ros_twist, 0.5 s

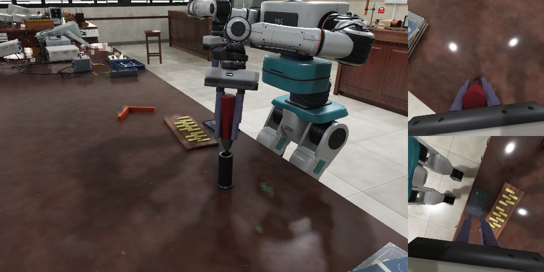R 388 -33 191, 0 0 -100, 97 23 0, 24. L 594 387 162, 19 18 -97, 68 -73 0, 33. Base. Camera 973 1037 489, -40 -82 -40, -90 44 0

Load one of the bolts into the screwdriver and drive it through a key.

right_twist: {linear: {x: -0.008, y: 0.014, z: -0.070}, angular: {x: 0.01, y: 0.00, z: 1.16}}
right_gripper: {position: 0.017}
left_twist: {linear: {x: -0.002, y: 0.001, z: 0.151}, angular: {x: 0.00, y: 0.00, z: 0.00}}
left_gripper: {position: 0.000}
cmd_vel: {linear: {x: 0.000, y: 0.000}, angular: {z: 0.000}}
